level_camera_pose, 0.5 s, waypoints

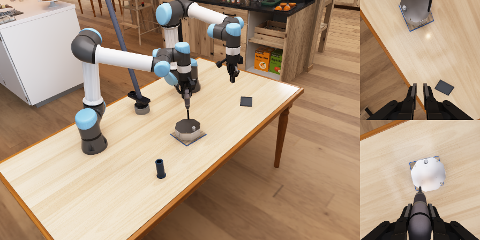R -28 857 1461, 1 100 -1, -89 1 -45, 31. L 234 792 1497, 0 100 -1, -28 1 96, 13. Camera 1093, -4 58 82, 100 8 0
R493714615501600499411501455031 L558698624500600499472501596013

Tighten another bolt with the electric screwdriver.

R493716615501600499411501455021
